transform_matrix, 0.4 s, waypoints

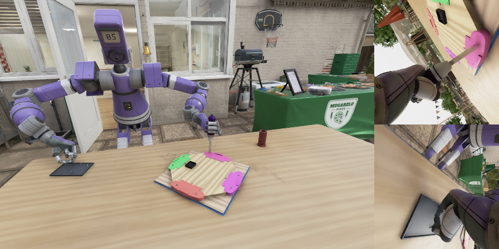R 451 -235 29, 63 29 -72, -68 66 -33, 0, tips 17 39 106, 19 50 107, 7 44 66, -10 42 59. L 529 487 156, 44 90 -8, -90 44 4, 0, tips 35 -64 102, 20 -37 69, 6 -36 68, -9 -32 62. Base. Camera 1214 188 464, -92 17 -36, 19 98 -3
right matrix: -0.377 -0.676 0.633 0.451 -0.693 0.660 0.292 -0.235 -0.615 -0.329 -0.717 0.029; gripper: 0.000; thumb: 0.017 0.039 0.106; index: 0.019 0.050 0.107; middle: 0.007 0.044 0.066; ring: -0.010 0.042 0.059
left matrix: -0.068 -0.897 0.436 0.529 -0.054 0.440 0.896 0.487 -0.996 0.038 -0.079 0.156; gripper: 0.000; thumb: 0.035 -0.064 0.102; index: 0.020 -0.037 0.069; middle: 0.006 -0.036 0.068; ring: -0.009 -0.032 0.062
base: 0.000 0.000 0.000

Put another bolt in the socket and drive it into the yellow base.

right matrix: -0.378 -0.676 0.633 0.452 -0.693 0.660 0.291 -0.235 -0.614 -0.329 -0.717 0.029; thumb: 0.018 0.042 0.105; index: 0.020 0.048 0.106; ring: -0.010 0.041 0.059
left matrix: -0.068 -0.897 0.436 0.528 -0.049 0.440 0.897 0.486 -0.996 0.039 -0.074 0.152; thumb: 0.034 -0.065 0.101; index: 0.022 -0.044 0.057; middle: 0.006 -0.046 0.059; ring: -0.009 -0.043 0.054
